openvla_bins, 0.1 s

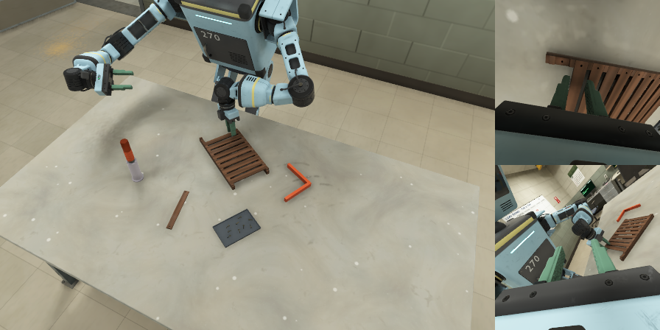R -452 -325 1340, 100 1 0, -1 98 -17, 46. L -70 -150 1539, 11 77 63, 48 52 -71, 27. Base. Camera 1118, 0 -65 -76

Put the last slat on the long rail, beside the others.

128 128 128 128 128 128 106 126 122 119 132 126 130 100 128 128 128
